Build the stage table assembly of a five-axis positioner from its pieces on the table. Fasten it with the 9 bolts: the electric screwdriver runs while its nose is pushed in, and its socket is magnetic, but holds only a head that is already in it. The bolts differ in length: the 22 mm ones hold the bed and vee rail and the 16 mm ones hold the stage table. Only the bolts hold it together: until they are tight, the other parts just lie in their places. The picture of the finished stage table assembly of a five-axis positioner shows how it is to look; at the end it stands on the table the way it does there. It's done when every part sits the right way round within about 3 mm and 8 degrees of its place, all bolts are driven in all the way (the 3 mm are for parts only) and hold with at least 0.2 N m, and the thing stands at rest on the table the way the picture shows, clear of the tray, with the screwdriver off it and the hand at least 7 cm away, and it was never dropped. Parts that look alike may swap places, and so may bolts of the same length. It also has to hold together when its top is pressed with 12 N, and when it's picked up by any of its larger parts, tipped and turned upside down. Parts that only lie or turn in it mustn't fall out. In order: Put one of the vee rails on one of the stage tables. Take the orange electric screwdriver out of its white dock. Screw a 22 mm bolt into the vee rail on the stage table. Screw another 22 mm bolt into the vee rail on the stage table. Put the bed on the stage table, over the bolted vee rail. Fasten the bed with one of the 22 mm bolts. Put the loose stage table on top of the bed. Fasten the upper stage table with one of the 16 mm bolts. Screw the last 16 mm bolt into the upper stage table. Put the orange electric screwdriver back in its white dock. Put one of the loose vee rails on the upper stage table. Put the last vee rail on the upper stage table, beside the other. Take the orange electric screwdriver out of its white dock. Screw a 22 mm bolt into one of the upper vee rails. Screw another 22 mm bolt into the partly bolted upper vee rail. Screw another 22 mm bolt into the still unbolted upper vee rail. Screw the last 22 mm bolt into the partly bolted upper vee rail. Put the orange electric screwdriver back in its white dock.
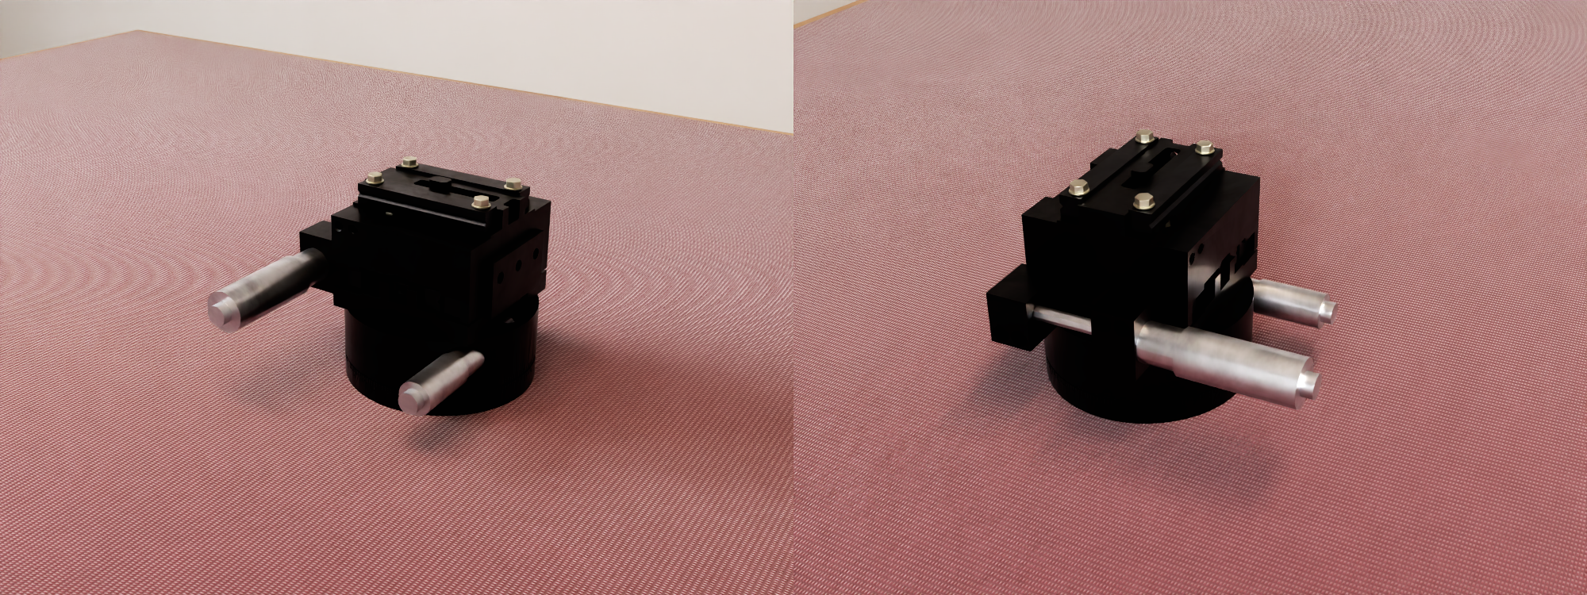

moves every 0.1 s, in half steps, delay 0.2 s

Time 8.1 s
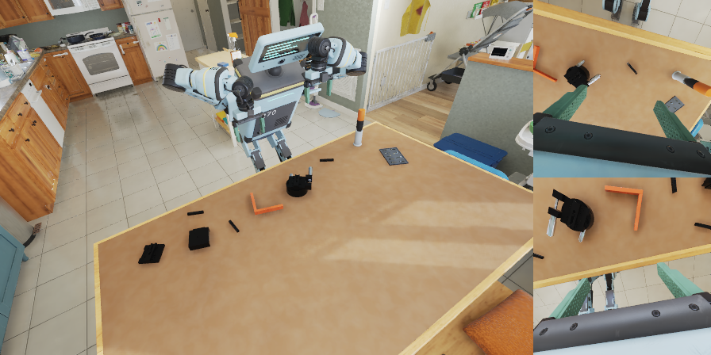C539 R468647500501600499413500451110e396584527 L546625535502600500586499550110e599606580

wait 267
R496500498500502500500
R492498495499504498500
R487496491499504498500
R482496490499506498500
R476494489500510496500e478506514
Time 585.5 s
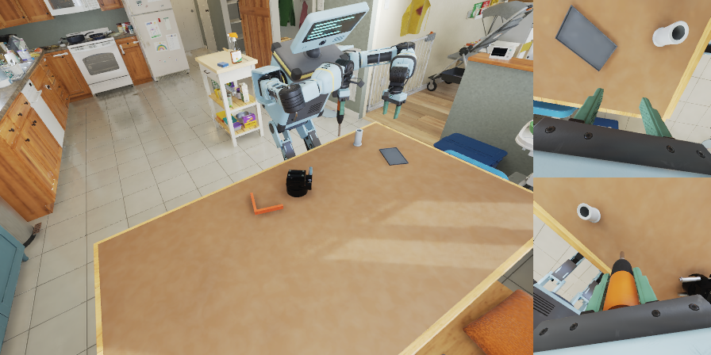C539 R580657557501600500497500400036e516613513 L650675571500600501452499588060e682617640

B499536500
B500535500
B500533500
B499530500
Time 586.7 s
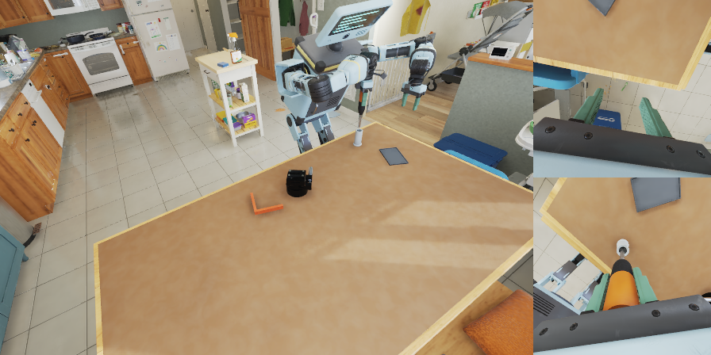C539 R611657575501600500497500400036e548613531 L680675589500600501452499588060e714617658

hold
hold
hold
hold
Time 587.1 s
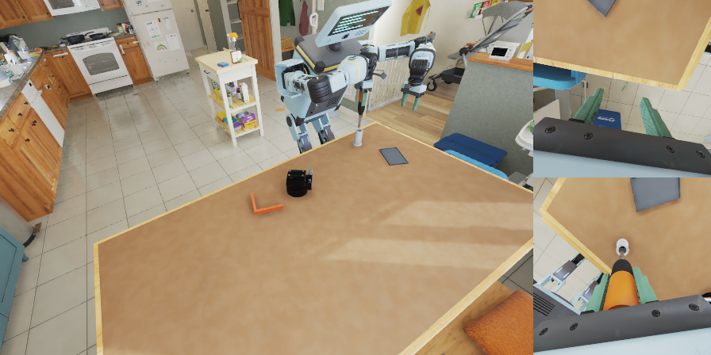C539 R610657575502600500497500400036e547613531 L680674588500600501452499588060e714617658

hold
hold
hold
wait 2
R500494500
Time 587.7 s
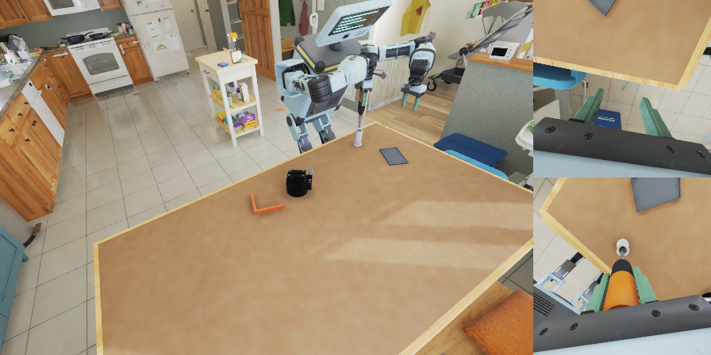C539 R610657575501600500497500400036e548613531 L680674588500600501452499588060e714617658

R498488501
R499494503
R499510503
R498516501
hold
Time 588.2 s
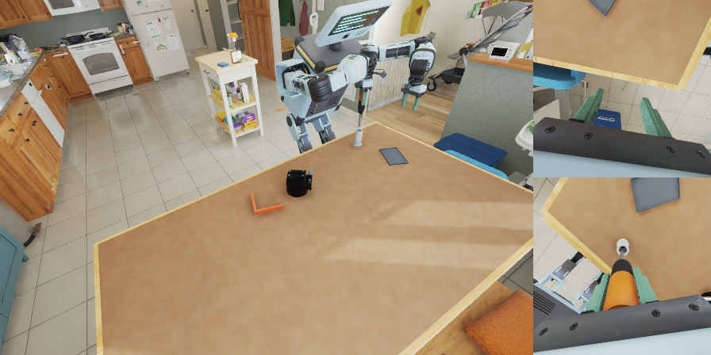C539 R610656575502600500497500400036e548612531 L680674588500600501452499588060e714617658

hold
hold
hold
hold
hold
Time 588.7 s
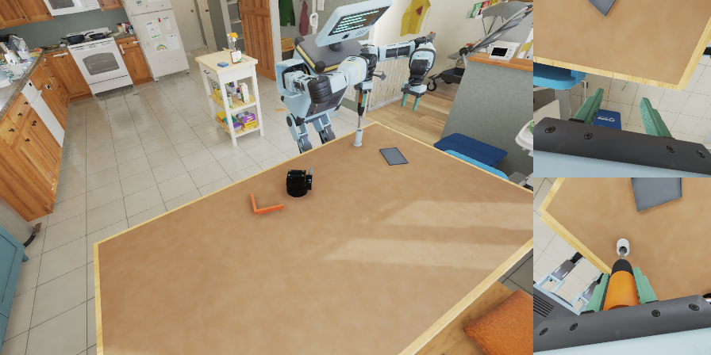C539 R610658575501600500497500400036e548614531 L680674588500600501452499588060e714617658

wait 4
R502506499
R507524496
R507542496
R502552496
R497556499
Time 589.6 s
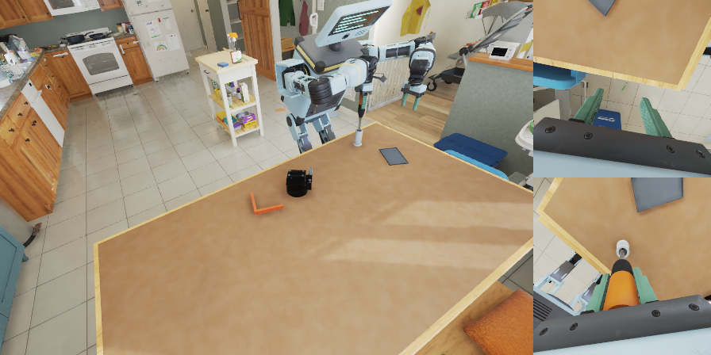C539 R611662575501600500497500400036e548615531 L680674588500600501452499588060e714617658

R497558499
R498552501
R498544501
R500532500
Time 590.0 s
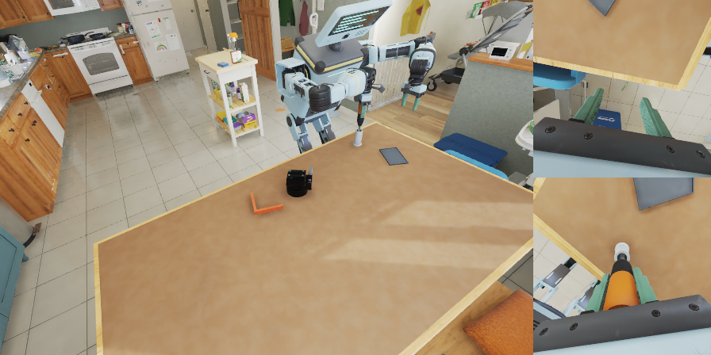C539 R611675574501600500497500400036e547623530 L680674588500600501452499588060e714617658

R500522500
R500514500e500502500
R500510500
R502506499
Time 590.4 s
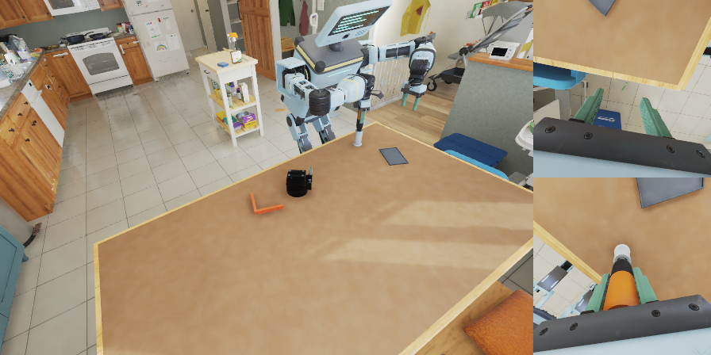C539 R611682574502600500497500400036e547628530 L680674588500600501452499588060e714617658

R500504500
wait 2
R500500500
R500502500500500500526
hold
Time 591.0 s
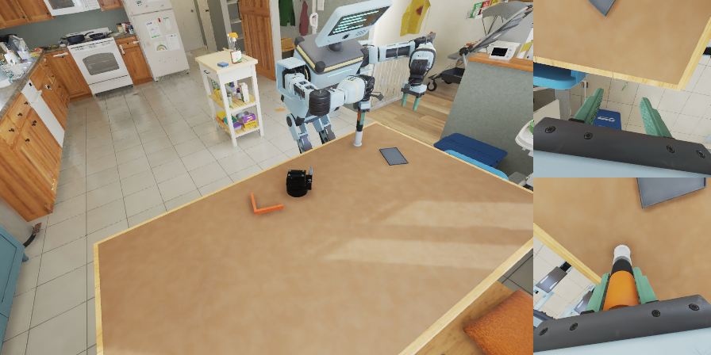C539 R611683574502600500497500400036e547628530 L680674588500600501452499588060e714617658

hold
hold
R500496500500500500504
R500476500
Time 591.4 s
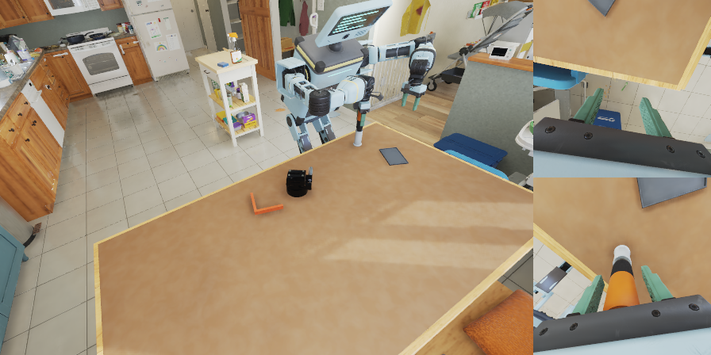C539 R611684574502600500497500400062e547628530 L680675588500600501452499588060e714617658

R498452501500500500506
R501426502
R504412502500500500503
R503426501
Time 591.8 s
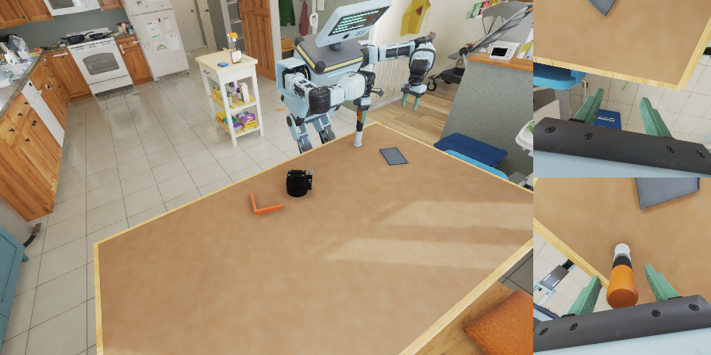C539 R611676574502600500497500400072e547626530 L680675588500600501452499588060e714617658

R502450499e502466503
R501474497
R500492500
hold
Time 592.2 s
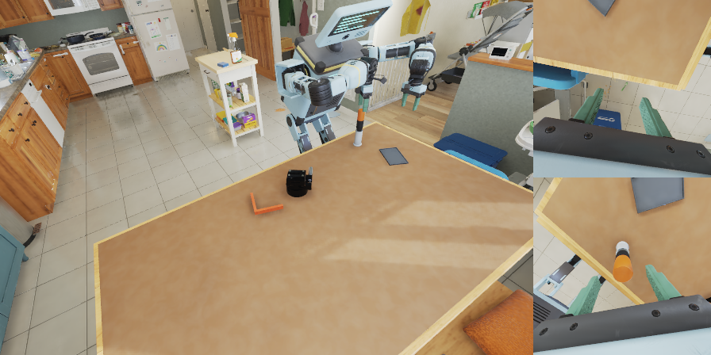C539 R611662574502600500497500400075e548617531 L680675588500600501452499588060e714617658

hold
hold
hold
hold
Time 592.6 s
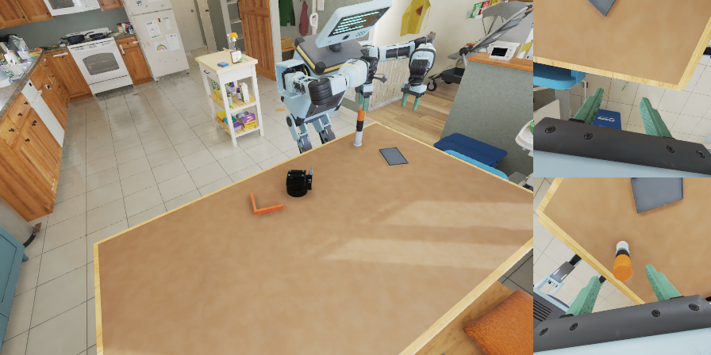C539 R611662574502600500497500400075e548616531 L680674588500600501452499588060e714617658

hold
hold
hold
hold
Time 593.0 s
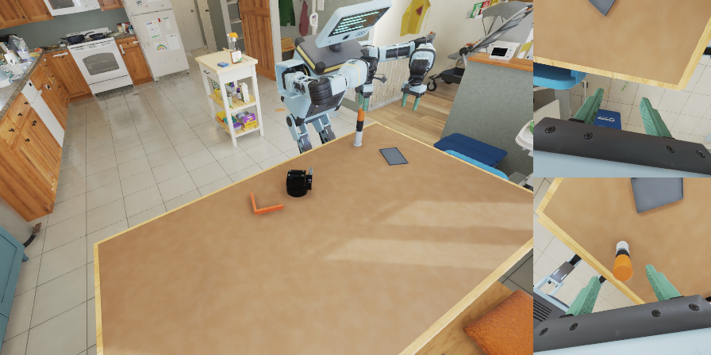C539 R611662574502600500497500400075e548616531 L680674588500600501452499588060e714617658

done
